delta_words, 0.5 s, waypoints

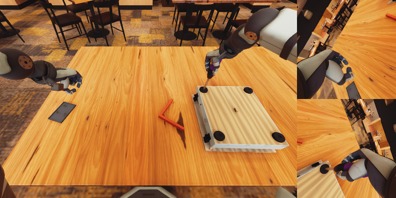R 273 360 466, 16 99 -5, -25 9 96, 24, tips 13 16 104, 18 51 105, 4 54 106, -11 45 102. L -268 352 341, 0 100 0, -26 0 -97, 4, tips 14 -28 90, 15 -51 92, 5 -36 62, -8 -34 56. Base. Head 0 50. Camera 556, 0 77 64, 100 0 0

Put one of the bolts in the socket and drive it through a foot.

R down 10 tipaway 0 close 15t503538484i498481492m500485493r500499499 L away 1 open 1t500500500i500499500m500500499r500500500 B500500500
